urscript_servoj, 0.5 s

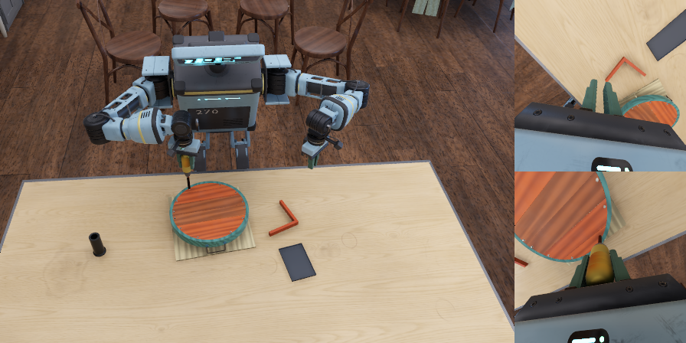R joints 119 39 -80 125 -83 98 -77, 391 -138 216, 0 0 -100, -29 -96 0, 35. L joints 131 64 -88 110 100 -100 -88, 461 340 256, 0 0 -100, 71 -71 0, 13. Torso joints 393. Base. Camera 1692 -20 1495, -69 8 -71, 10 100 3
servoj([2.0771, 0.6870, -1.3923, 2.1867, -1.4527, 1.7144, -1.3428]) # right
rq_move(175) # right
servoj([2.2818, 1.1202, -1.5431, 1.9198, 1.7383, -1.7518, -1.5401]) # left
rq_move(225) # left
set_torso([0.393])
set_base([0.000, 0.000, 0.0000])

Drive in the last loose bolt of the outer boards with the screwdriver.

servoj([2.0624, 0.6895, -1.4016, 2.1917, -1.4696, 1.7040, -1.3431]) # right
rq_move(208) # right
servoj([2.2821, 1.1178, -1.5430, 1.9168, 1.7384, -1.7526, -1.5406]) # left
